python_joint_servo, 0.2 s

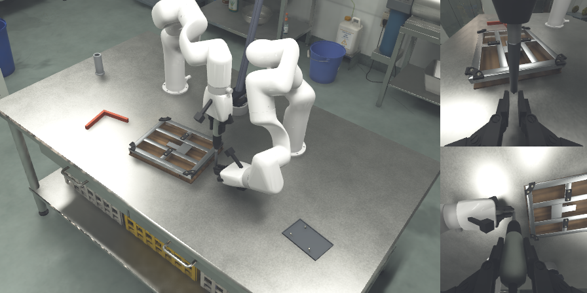R joints 49 34 14 67 -7 80 64, 400 204 1014, 0 1 -100, -5 -100 -1, 31. L joints 28 33 -45 136 74 93 -168, 403 231 812, -8 -91 -41, -100 9 0, 14. Camera 1370 960 1989, -60 -46 -66, -63 78 3
right.servo_j([0.851, 0.593, 0.236, 1.164, -0.130, 1.393, 1.121])
right.gripper.move(0.031)
left.servo_j([0.487, 0.573, -0.791, 2.373, 1.292, 1.627, -2.928])
left.gripper.move(0.014)

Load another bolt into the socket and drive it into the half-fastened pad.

right.servo_j([0.852, 0.592, 0.236, 1.145, -0.130, 1.410, 1.120])
right.gripper.move(0.000)
left.servo_j([0.459, 0.580, -0.800, 2.357, 1.266, 1.645, -2.933])
